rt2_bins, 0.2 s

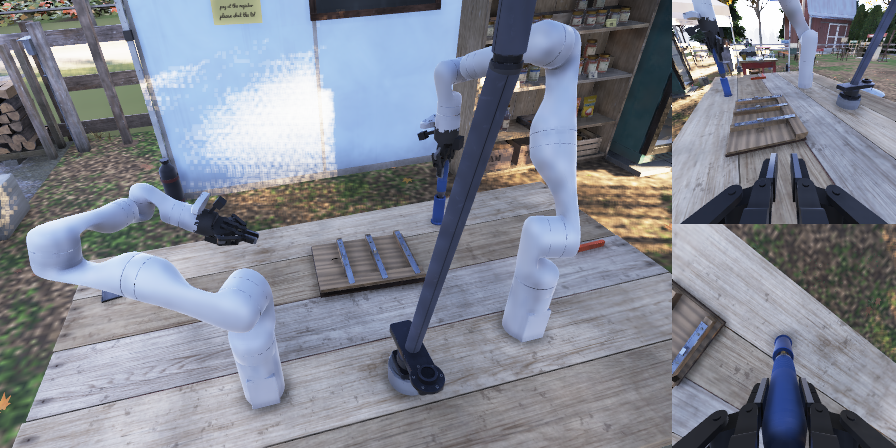R 569 -339 970, 0 -1 -100, 59 -81 1, 32. L 449 313 921, -32 -88 -36, -94 34 0, 14. Camera -545 268 1596, 81 -17 -56, -24 -97 -5

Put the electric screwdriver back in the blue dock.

0 128 128 121 128 128 128 189 128 128 128 128 128 128 213
